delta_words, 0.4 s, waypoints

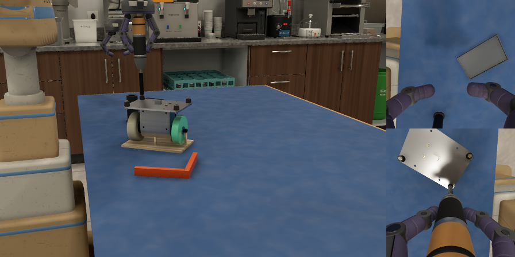R -155 106 1231, 0 100 2, -99 0 -16, 29, tips 0 -23 146, 0 23 146. L -298 179 1685, 1 100 -1, 86 0 51, 39, tips 0 28 130, 0 -28 131. Base. Camera 1139, 0 27 96, 100 0 0

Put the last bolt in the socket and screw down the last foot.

R down 4 ccw 1 close 14t500523491i500466484 L right 0 open 1t500500500i500500500 B500500500
